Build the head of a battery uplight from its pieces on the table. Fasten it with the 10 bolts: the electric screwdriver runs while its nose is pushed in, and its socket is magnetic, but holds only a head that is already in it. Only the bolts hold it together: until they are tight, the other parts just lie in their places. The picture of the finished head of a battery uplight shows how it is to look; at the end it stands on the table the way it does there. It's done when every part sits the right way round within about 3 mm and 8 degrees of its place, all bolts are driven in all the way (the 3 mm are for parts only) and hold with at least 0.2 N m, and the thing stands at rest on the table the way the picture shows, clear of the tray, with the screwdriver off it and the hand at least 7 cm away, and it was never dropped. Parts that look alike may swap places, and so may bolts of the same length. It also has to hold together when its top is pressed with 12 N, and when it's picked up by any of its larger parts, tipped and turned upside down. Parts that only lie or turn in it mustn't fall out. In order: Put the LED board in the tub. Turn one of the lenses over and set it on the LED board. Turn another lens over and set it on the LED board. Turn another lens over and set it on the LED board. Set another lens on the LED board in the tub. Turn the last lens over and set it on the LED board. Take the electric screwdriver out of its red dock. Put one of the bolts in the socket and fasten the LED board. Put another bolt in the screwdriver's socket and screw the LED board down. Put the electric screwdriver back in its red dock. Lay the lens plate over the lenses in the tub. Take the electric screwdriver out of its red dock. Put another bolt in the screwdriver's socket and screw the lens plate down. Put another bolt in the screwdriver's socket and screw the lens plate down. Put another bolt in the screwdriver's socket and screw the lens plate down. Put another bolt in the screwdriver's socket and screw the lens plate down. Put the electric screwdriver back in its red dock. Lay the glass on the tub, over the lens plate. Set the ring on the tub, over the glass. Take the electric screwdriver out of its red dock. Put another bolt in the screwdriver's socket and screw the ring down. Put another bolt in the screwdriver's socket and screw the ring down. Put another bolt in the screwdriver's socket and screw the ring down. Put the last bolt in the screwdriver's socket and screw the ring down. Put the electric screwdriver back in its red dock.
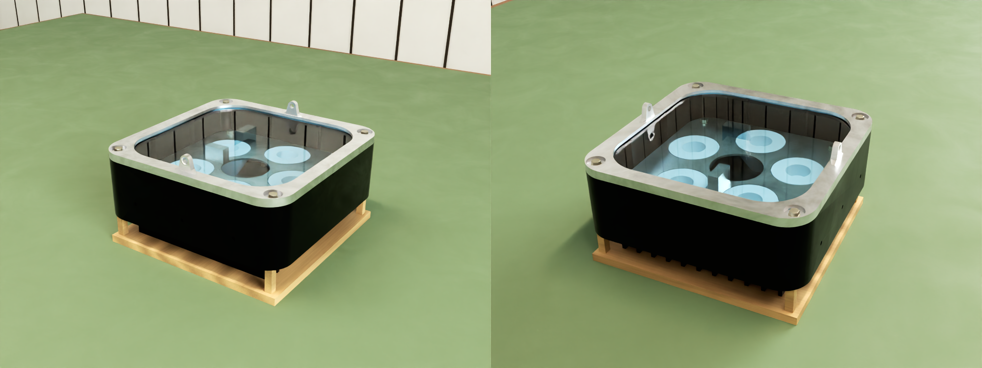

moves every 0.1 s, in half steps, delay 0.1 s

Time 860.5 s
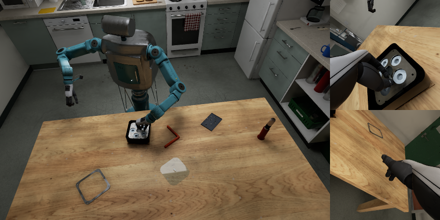C548 R325750499502600500496500400000t565596580i523580605m505584611e292707588 L454767445495600498600505496001t516466624i517445625m507455563e516727501

hold
hold
hold
hold
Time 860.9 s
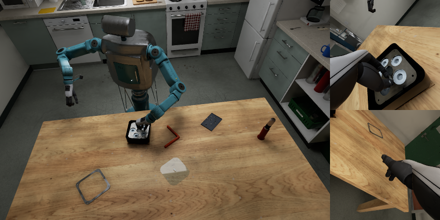C548 R325750499502600500496500400000t565596580i523580605m505584611e292707588 L454767445495600498600505496001t515466624i517445625m507455563e516727501

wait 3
Lt502491497
hold
hold
Lt501491498
hold
